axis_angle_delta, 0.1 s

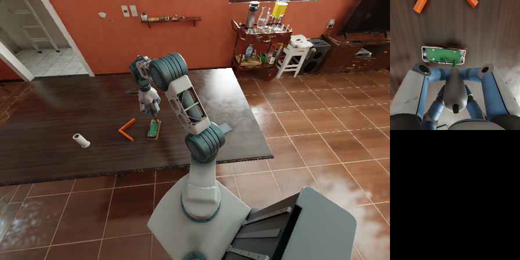R 607 -191 163, 2 -2 -100, 2 -100 2, 27, tips 0 -24 156, 23 0 156, 0 22 156, -23 0 156. Base. Head -48 53. Camera -10 108 796, 40 -45 -80, -74 -67 0

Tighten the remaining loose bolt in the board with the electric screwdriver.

position: -0.1 0.1 -0.3; gripper: 1.2; thumb: -0.1 2.2 -1.2; index: -3.8 1.0 -2.6; middle: -0.6 -3.9 -2.8; ring: 4.0 1.0 -2.8
base: 0.0 0.0 0.0
head: 0.1 0.0
